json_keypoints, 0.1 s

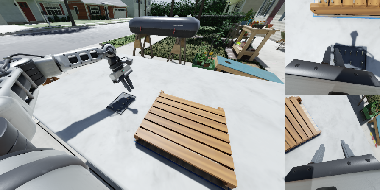R 490 -246 301, 56 26 -79, 82 -31 48, 52. L 467 302 63, 7 -46 -88, -98 13 -15, 12. Base. Head 28 40. Camera 115 40 381, 68 36 -64, 47 -88 0
{"right": {"points": [423.0, -276.8, 396.0, 460.0, -234.6, 283.9, 519.4, -256.7, 318.5]}, "left": {"points": [458.7, 356.9, 168.9, 451.6, 303.7, 60.4, 483.3, 299.4, 65.3]}, "base": [0.0, 0.0, 0.000], "head": [0.489, 0.700]}

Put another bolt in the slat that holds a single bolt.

{"right": {"points": [423.1, -276.8, 395.9, 460.1, -234.6, 283.9, 519.5, -256.7, 318.4]}, "left": {"points": [460.3, 401.6, 155.0, 449.3, 332.4, 56.2, 481.4, 329.9, 59.7]}, "head": [0.487, 0.700]}
